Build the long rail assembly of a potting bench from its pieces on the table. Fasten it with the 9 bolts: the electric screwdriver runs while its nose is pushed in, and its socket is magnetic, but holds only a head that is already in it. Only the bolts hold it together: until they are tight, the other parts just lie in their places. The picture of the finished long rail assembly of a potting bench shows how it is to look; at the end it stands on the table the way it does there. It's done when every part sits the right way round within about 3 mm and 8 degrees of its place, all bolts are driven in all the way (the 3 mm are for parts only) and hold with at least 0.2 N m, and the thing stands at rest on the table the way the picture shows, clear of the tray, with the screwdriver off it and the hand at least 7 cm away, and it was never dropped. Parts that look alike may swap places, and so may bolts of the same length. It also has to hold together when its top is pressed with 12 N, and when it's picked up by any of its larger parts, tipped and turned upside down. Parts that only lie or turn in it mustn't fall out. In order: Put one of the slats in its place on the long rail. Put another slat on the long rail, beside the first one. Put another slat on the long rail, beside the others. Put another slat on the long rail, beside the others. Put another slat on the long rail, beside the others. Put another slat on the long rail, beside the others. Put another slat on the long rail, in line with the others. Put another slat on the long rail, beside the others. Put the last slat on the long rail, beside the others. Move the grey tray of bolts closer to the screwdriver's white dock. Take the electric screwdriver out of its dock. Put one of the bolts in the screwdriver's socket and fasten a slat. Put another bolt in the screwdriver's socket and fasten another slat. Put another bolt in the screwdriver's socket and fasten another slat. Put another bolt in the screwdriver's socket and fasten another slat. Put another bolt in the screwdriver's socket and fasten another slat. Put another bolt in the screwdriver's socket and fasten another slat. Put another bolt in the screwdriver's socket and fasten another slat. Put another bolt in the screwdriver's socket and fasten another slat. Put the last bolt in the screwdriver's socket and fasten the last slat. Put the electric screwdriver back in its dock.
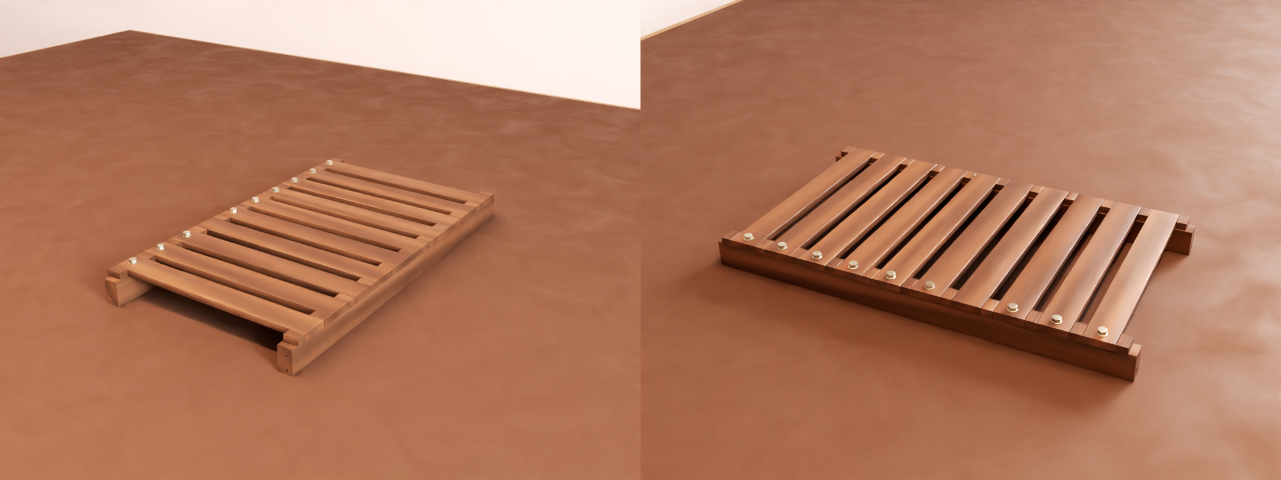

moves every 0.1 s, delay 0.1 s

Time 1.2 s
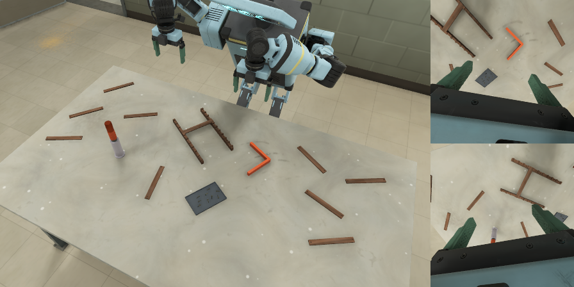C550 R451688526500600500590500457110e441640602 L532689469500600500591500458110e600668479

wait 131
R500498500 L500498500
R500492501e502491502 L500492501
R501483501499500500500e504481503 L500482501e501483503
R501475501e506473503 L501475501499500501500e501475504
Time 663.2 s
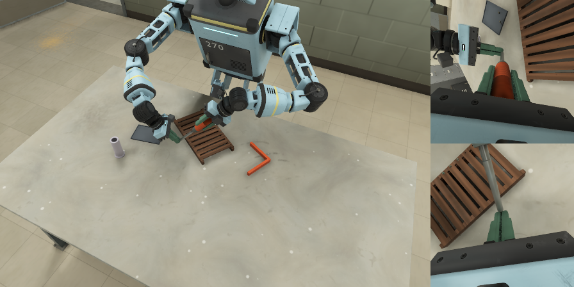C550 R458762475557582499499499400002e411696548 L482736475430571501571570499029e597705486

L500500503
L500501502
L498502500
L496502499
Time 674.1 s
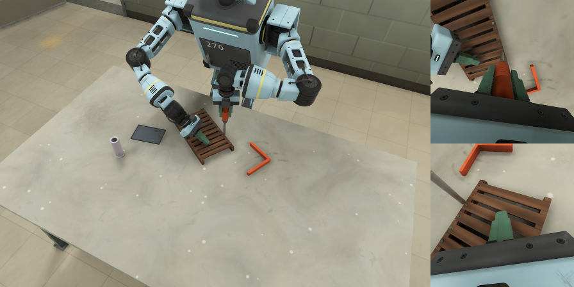C550 R490772481569564466457499410000e408712557 L510739493499600500600501499029e586692480

L500499499
L499500501
L498500502
hold
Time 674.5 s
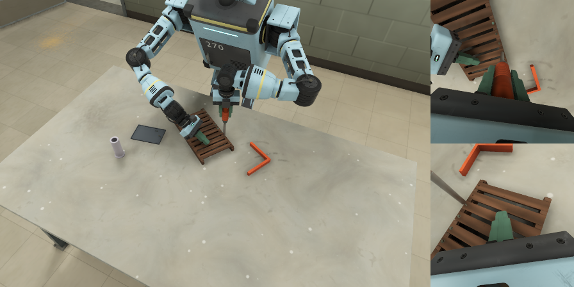C550 R490772481569564466457499410000e408712557 L510739493500600499600500499029e585692480

hold
L500499500
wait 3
L499502500
L499504500
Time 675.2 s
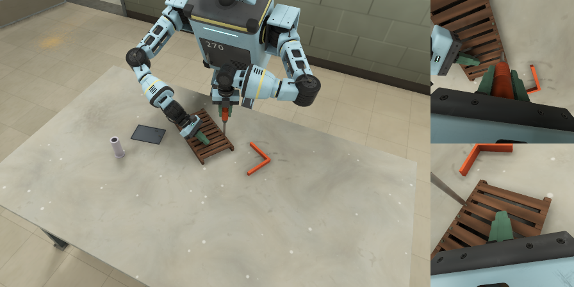C550 R490772481569564466457499410000e408712557 L510740494500600499600500499029e585692480

L500505500
L500504500
L500504500
L500505500
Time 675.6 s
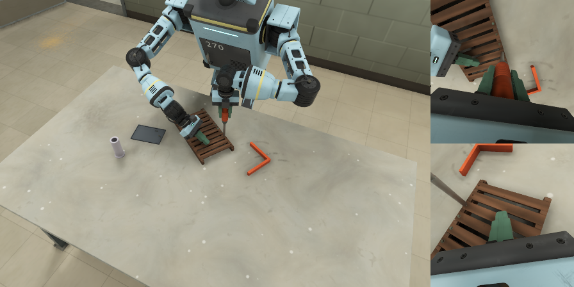C550 R490772481569564466457499410000e408712557 L510741494500600499600500499029e585692480

hold
hold
hold
L500504500
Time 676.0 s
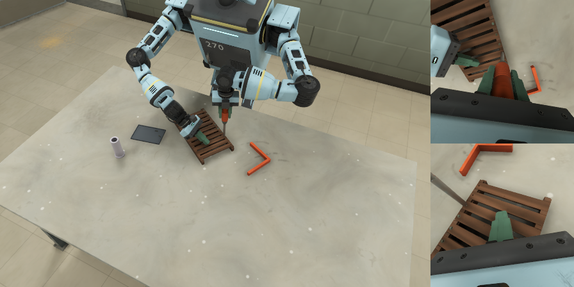C550 R490772481569564466457499410000e408712557 L510741494500600499600500499029e585692480

hold
hold
hold
L500504500
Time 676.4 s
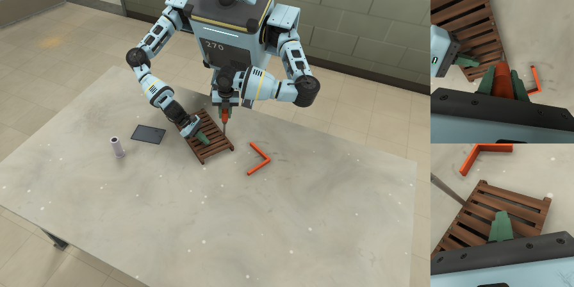C550 R490772481569564466457499410000e408712557 L510741494500600499600500499029e585693480

hold
hold
L500504500
hold
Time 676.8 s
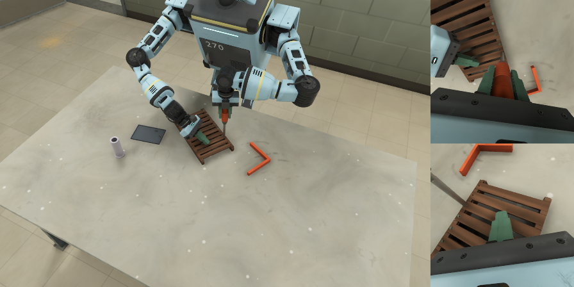C550 R490772481569564466457499410000e408712557 L510742494500600499600500499029e585693480

hold
hold
L500504500
hold
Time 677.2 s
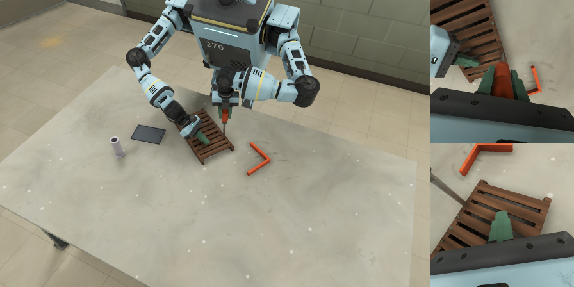C550 R490772481569564466457499410000e408712557 L510742494500600499600500499029e585693480

hold
L500504500
hold
L500504500
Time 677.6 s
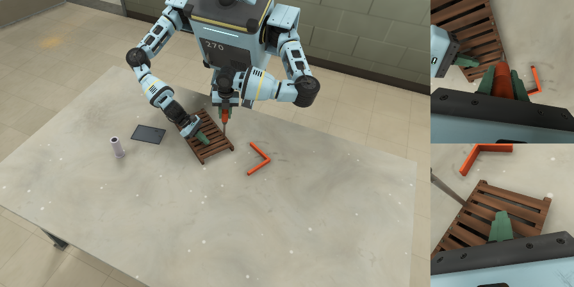C550 R490772481569564466457499410000e408712557 L510742494500600499600500499029e585693480

hold
L500504500
hold
L500505500
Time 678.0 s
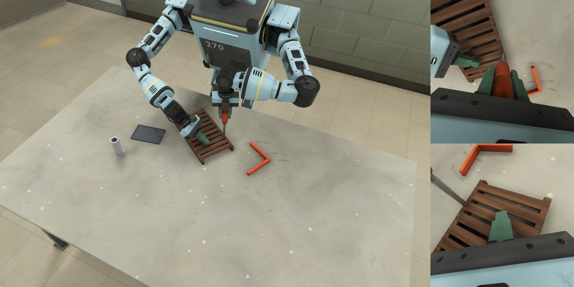C550 R490772481569564466457499410000e408712557 L510742494500600499600500499029e585693480

hold
hold
hold
hold
